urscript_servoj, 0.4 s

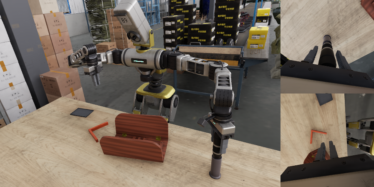R joints 92 46 -66 120 -75 111 -14, 347 -165 1043, 0 0 -100, -100 -3 0, 14. L joints 91 70 -90 58 -90 92 -61, 451 570 928, 0 0 -100, -77 -64 0, 60. Torso joints 372. Base. Camera 1087 664 1462, -74 -52 -43, -53 84 -10
servoj([1.6131, 0.7982, -1.1561, 2.0961, -1.3069, 1.9350, -0.2443]) # right
rq_move(222) # right
servoj([1.5937, 1.2144, -1.5666, 1.0176, -1.5743, 1.5978, -1.0711]) # left
rq_move(116) # left
set_torso([0.372])
set_base([0.000, 0.000, 0.0000])

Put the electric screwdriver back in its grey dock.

servoj([1.6084, 0.7953, -1.1500, 2.0938, -1.3085, 1.9399, -0.2438]) # right
servoj([1.7290, 1.1879, -1.5498, 0.9806, -1.6119, 1.7432, -1.0846]) # left
rq_move(104) # left
set_base([0.000, 0.000, 0.0003])
